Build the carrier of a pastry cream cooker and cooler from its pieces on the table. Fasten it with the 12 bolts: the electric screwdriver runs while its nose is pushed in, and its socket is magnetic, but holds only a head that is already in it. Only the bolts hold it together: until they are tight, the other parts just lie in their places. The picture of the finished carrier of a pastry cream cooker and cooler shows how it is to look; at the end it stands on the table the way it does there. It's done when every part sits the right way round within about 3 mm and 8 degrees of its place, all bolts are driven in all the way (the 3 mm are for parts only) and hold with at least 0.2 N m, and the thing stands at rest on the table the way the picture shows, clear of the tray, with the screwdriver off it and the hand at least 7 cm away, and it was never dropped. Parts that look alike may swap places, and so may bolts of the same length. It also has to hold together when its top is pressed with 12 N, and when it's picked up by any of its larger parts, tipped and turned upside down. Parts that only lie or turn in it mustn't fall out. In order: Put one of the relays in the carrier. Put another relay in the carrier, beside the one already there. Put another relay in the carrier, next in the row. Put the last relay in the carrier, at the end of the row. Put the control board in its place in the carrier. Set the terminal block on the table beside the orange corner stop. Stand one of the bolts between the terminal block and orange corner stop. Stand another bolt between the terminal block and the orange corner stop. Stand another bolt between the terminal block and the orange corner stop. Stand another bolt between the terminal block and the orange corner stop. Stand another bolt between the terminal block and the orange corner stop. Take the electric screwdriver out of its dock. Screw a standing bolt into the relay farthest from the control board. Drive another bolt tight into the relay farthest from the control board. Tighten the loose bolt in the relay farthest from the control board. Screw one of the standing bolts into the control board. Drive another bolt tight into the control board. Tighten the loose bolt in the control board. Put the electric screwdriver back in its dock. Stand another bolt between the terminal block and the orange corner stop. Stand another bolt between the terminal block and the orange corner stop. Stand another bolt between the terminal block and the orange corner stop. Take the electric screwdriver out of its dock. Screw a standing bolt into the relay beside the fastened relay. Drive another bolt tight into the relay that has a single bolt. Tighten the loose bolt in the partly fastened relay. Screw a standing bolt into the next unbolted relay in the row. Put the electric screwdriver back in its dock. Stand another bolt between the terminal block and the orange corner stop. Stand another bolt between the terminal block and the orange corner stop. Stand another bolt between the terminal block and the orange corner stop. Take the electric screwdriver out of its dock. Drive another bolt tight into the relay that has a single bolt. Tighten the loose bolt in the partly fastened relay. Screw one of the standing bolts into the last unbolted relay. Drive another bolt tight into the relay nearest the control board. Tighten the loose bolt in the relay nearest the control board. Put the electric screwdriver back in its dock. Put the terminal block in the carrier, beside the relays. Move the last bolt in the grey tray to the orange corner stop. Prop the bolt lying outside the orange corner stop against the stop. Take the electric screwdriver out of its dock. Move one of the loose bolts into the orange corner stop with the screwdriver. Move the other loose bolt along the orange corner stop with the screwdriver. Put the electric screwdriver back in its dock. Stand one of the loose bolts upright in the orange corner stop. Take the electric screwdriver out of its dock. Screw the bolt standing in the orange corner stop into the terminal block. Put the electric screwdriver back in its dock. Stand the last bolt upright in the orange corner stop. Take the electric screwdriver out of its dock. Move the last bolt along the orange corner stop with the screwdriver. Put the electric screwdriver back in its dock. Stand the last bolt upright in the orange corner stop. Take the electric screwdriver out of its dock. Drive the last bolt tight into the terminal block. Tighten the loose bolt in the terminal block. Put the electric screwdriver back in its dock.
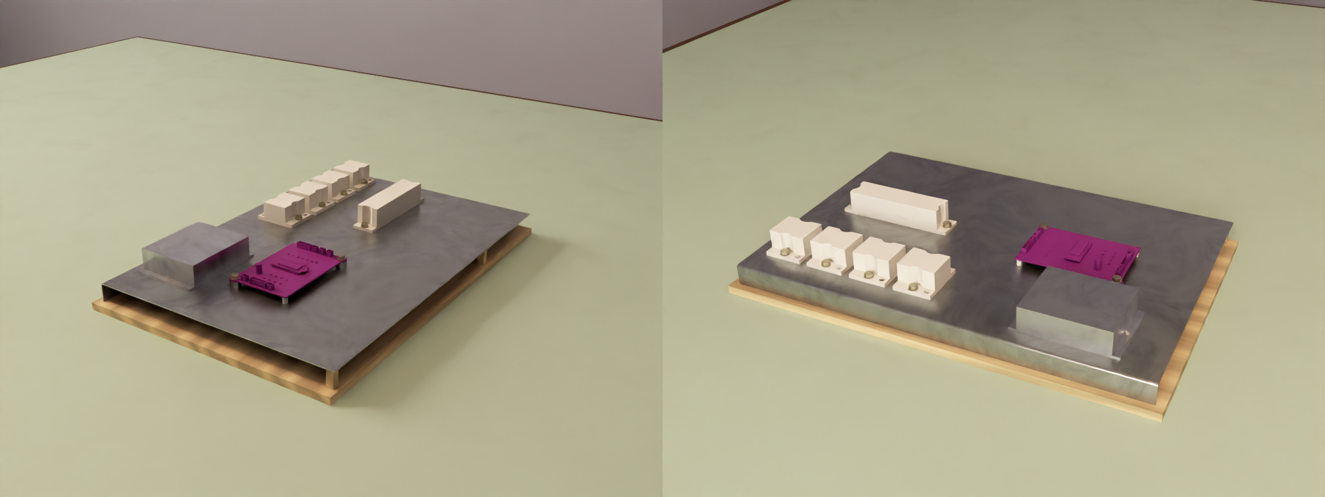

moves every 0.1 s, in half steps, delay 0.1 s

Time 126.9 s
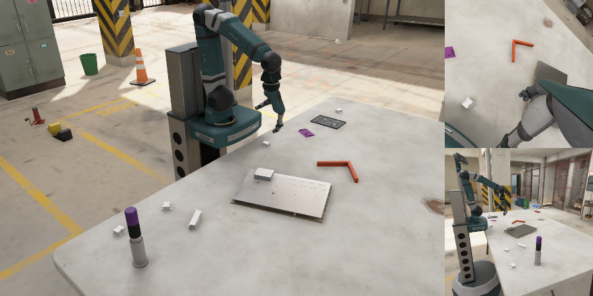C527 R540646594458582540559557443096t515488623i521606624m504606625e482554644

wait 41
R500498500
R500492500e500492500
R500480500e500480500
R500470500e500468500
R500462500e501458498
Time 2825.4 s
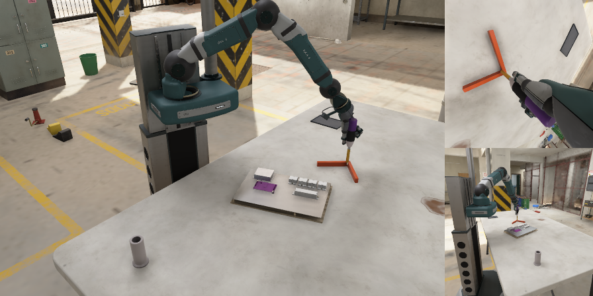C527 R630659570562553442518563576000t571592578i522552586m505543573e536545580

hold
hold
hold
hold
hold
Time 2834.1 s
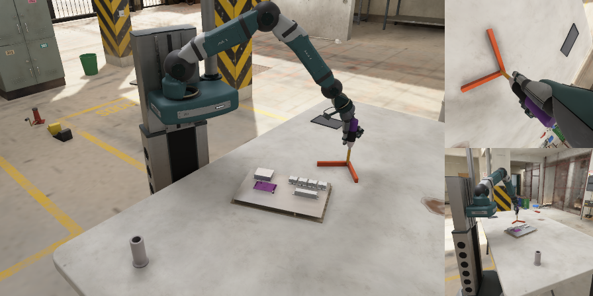C527 R631659571562553442517563576000t572592578i522551586m505543573e536547580

R496490500
R499490503
R499490503
R499486503
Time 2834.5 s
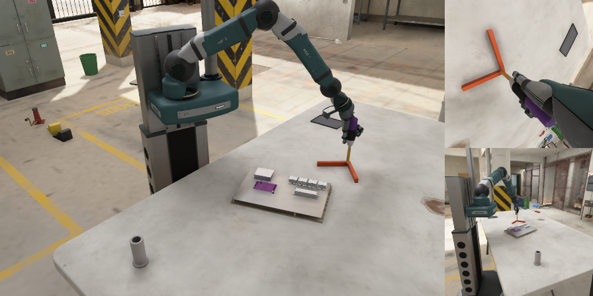C527 R630658571562553442518563576000t572592578i522551586m505543573e535545580

R499484503
R508482504
R523482504
R523488504
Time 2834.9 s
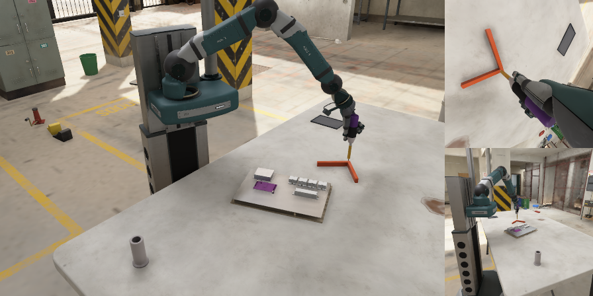C527 R633654571562553442518563576000t572592578i522551586m505543573e535544581

R511496502
hold
hold
hold
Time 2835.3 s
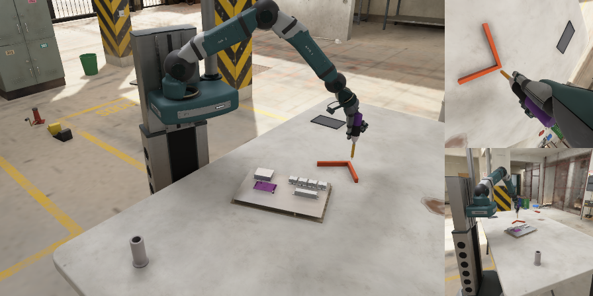C527 R634654571562553442518563576000t572592578i522551586m505543573e535545581

R499500503
hold
hold
hold
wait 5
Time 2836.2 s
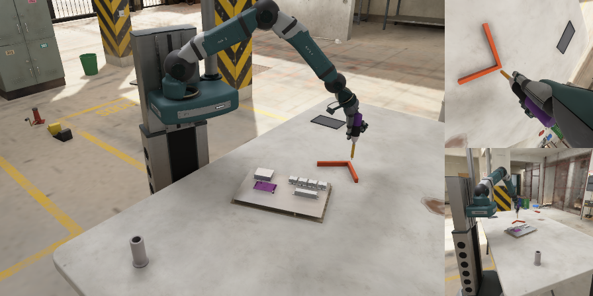C527 R634654571562553442518563576000t572592578i522551586m505543573e535545581

hold
hold
hold
hold
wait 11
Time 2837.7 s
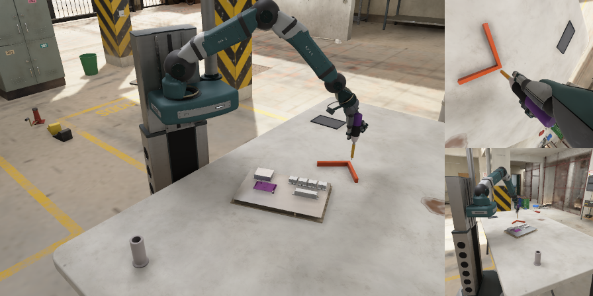C527 R634654571562553442518563576000t572592578i522551586m505543573e535545581

hold
hold
hold
hold
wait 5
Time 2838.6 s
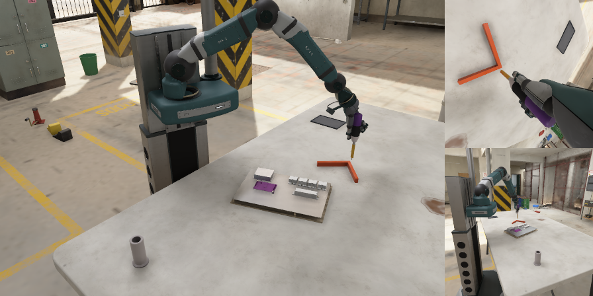C527 R634654571562553442518563576000t572592578i522551586m505543573e535545581

hold
hold
hold
hold
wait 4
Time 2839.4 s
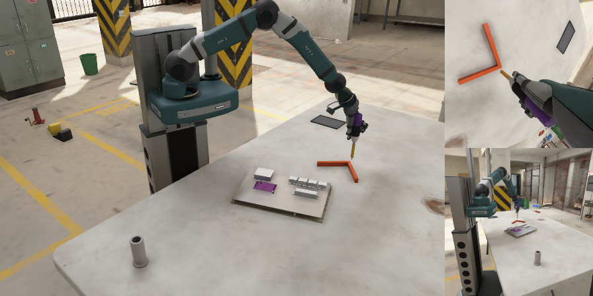C527 R634654571562553442518563576000t572592578i522551586m505543573e535545581

hold
hold
hold
hold
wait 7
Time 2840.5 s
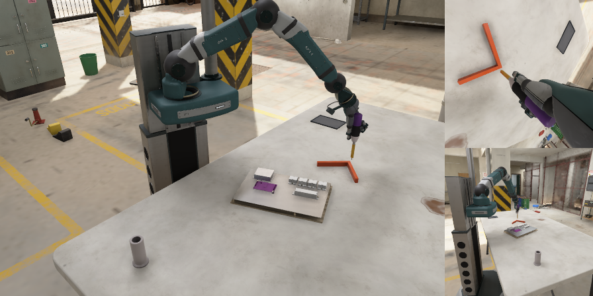C527 R634654571562553442518563576000t572592578i522551586m505543573e535545581

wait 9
R498496501
R490486491500502500500
R481472477500504500500
R465462457500508500500
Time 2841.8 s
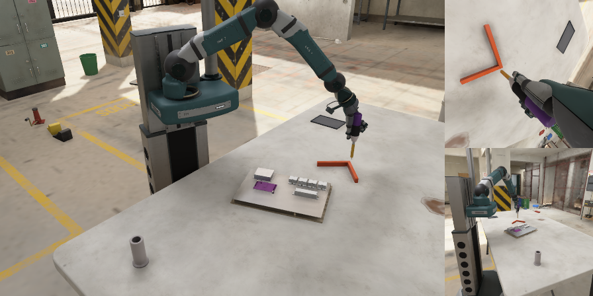C527 R632651568562552441519563576000t571592578i522551586m505543573e534542579

R447458438501512502500
R435468428501514502500
R428482426501514502500
R424492428501516502500
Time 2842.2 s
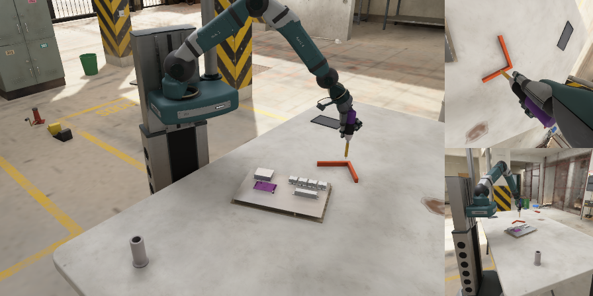C527 R619645554556552436526563574000t571592578i522551586m505543573e526532574

R423496430500516500500
R420500433500516500500
R419504436501516502500
R417504437501516502500
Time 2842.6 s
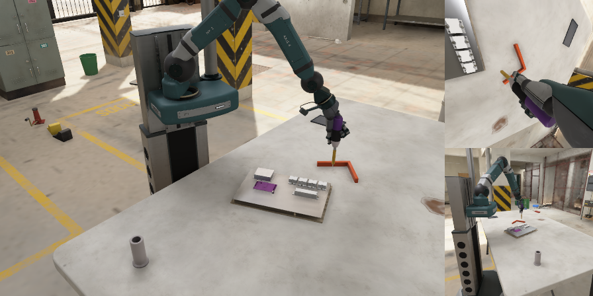C527 R602645540549552430534562570000t571592578i522551586m505543573e519525568

R416502435501518502500
R417498437501518502500
R416496439500518500500
R415498442500518500500
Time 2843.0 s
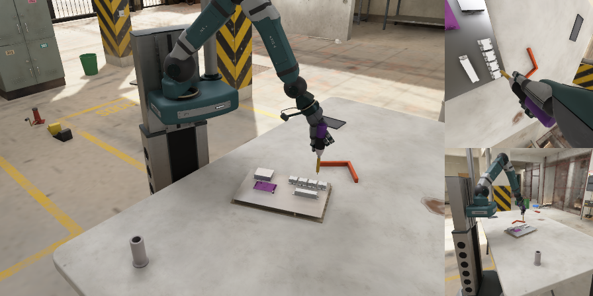C527 R583645527539552424543562566000t571592578i522551586m505543573e512521562

R414502446501520502500
R420510457501518502500
R429516469500514500500
R452522479500510500500m501501494
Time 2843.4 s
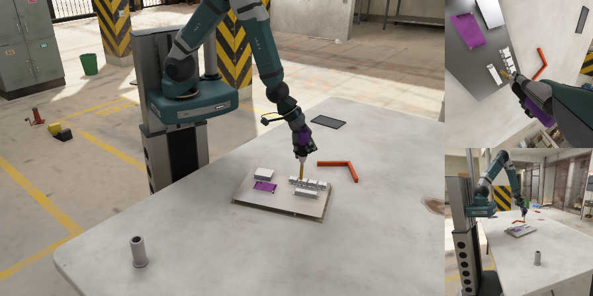C527 R566647518530552420551562560000t571592578i522550586m505543573e507519557

R477526489
R492518496501502502500
R497506499
hold
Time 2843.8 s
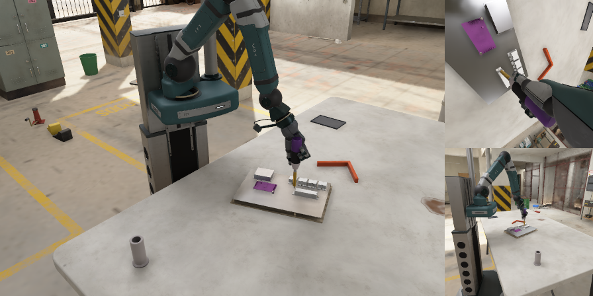C527 R563651516528552420552562559000t571592578i522550586m505543573e509521555

hold
hold
hold
hold
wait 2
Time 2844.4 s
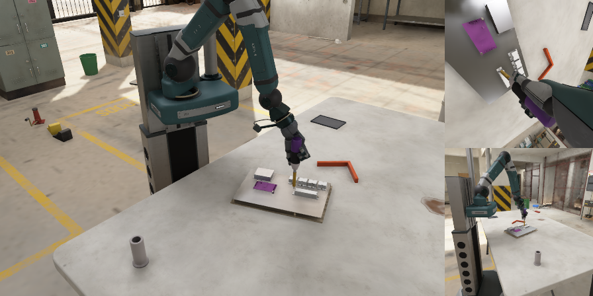C527 R563651516528553420552562559000t571592578i522550586m505543573e509521555

hold
hold
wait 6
R501502504
R501506504
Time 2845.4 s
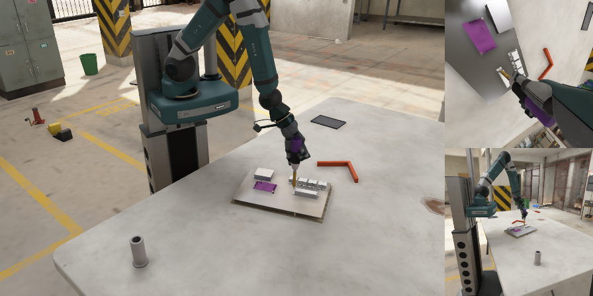C527 R563651516528553420552562559000t571592578i522550586m505543573e509521555

R500508504
R500508504
R500508504
R501508502
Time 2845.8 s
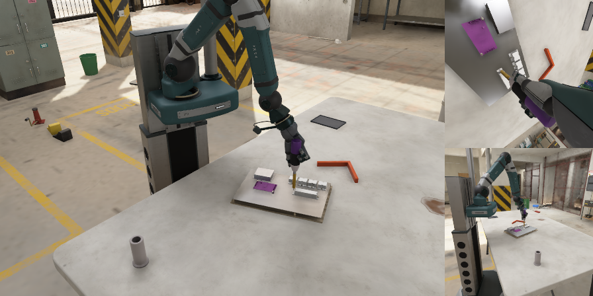C527 R563653516528553420552562559000t571592578i522550586m505543573e511522554

hold
hold
hold
R501498504
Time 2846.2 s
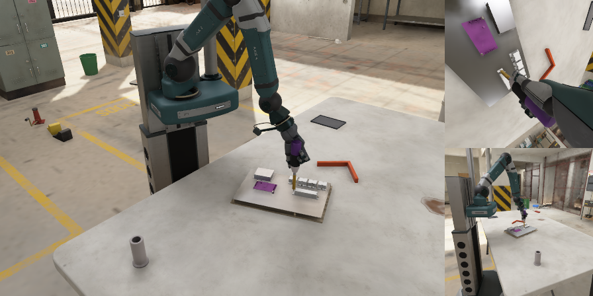C527 R563654516528553420552562559000t571592578i522550586m505543573e511523554

hold
hold
hold
hold
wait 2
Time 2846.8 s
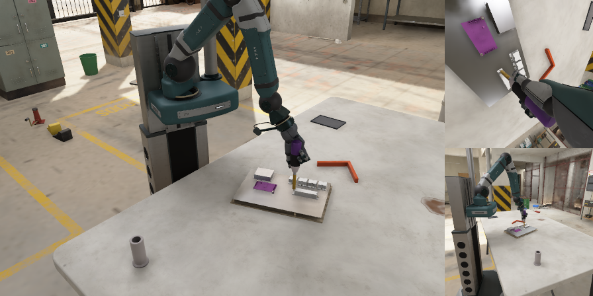C527 R563654516528553420552562559000t571592578i522550586m505543573e511523554

hold
hold
hold
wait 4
R499502503
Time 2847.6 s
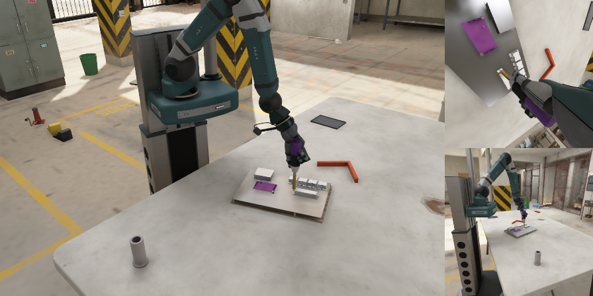C527 R563654516528553420552562559000t571592578i522550586m505543573e511523554

R499504503
R501504502
R501502502
hold
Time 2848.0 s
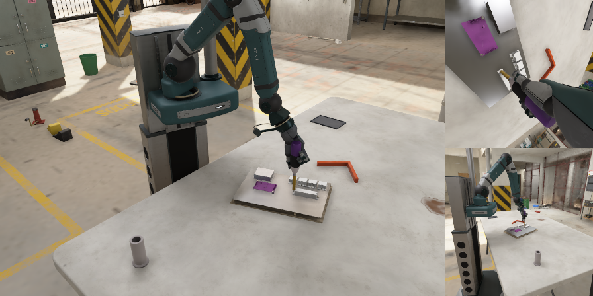C527 R563655516528553420552562559000t571592578i522550586m505543573e512523554

hold
R501500502
hold
R503500501
hold
R500500504
R500500504
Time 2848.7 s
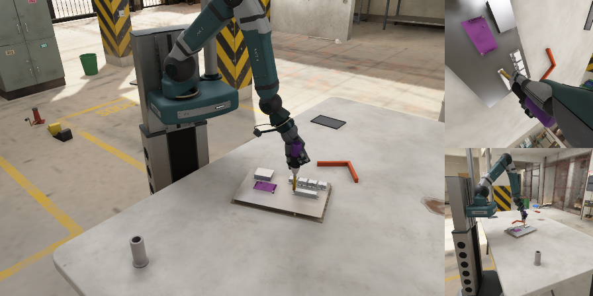C527 R563655516528553420552562559000t571592578i522550586m505543573e512524554

hold
R501500502
hold
R501500502
R501500502
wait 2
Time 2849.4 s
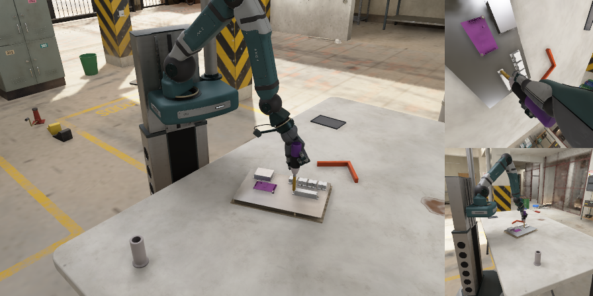C527 R563656516528553420552562559000t571592578i522550586m505542573e512524553

hold
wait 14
R499498503
R499496503
R501494502500500500500
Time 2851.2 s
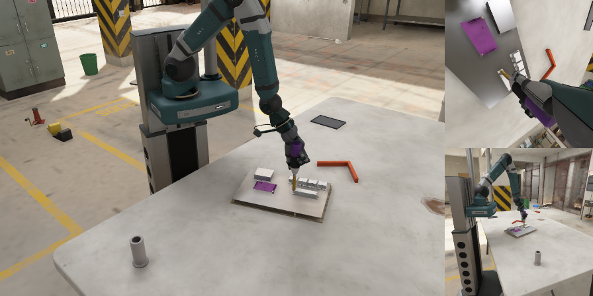C527 R563656516528553420552562559000t571592578i522550586m505542573e512524554

hold
hold
R502498499
hold
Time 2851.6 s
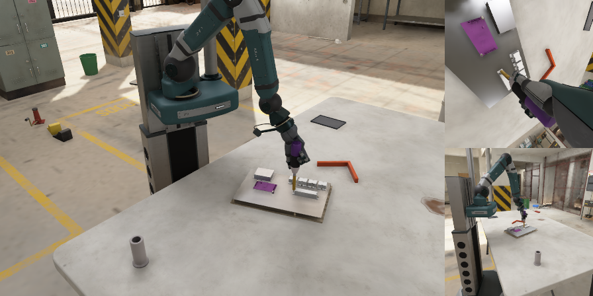C527 R563655516528553420552562559000t571592578i522550586m505542573e512524554

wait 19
R499500503
hold
R501500502
R501500502
R501502502
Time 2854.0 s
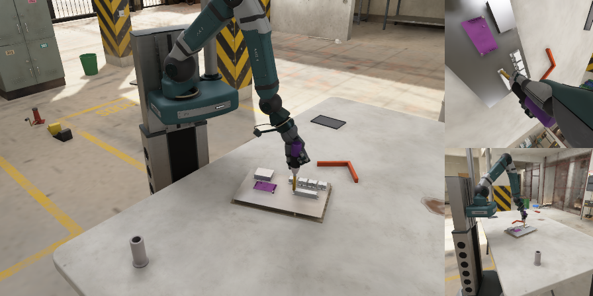C527 R563655516528553420552562559000t571592578i522550586m505542573e512524554

hold
R501500502
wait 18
R501500502
R501502502
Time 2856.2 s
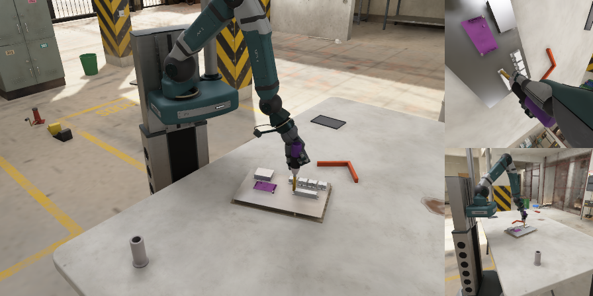C527 R563656516528553420552562559000t571592578i522550586m505542573e512524553

hold
hold
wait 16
R500500504
hold
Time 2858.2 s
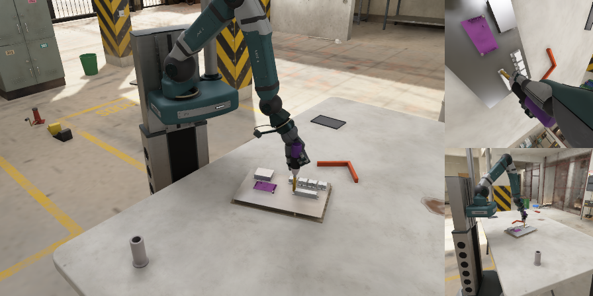C527 R563656516528553420552562559000t571592578i522550586m505542573e513525553

R501500502
R501500502
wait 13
R501500502
hold
R499502503
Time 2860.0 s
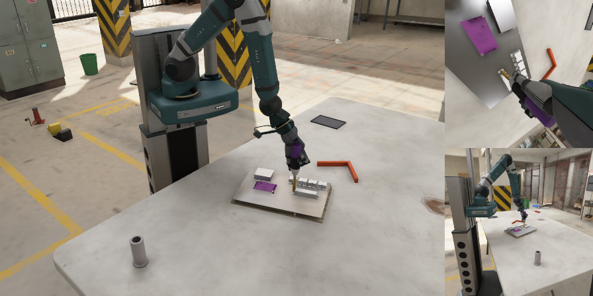C527 R563657516528553420552562559000t571592578i522550586m505542573e513525553

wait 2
R501500502
R501502502
R501502502
R500502500
